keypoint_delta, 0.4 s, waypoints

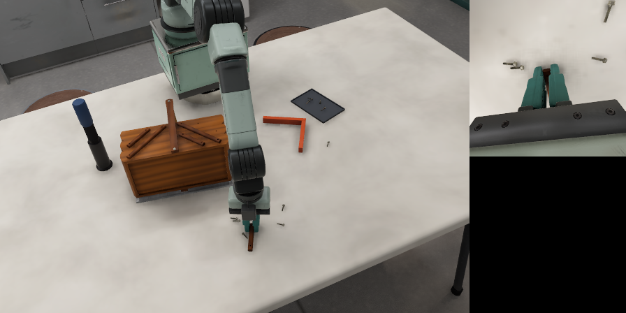R -28 908 668, 0 100 0, 100 0 -8, 11. Camera 920, -5 70 71, 100 8 0

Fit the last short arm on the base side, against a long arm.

R495463512513500501490500498
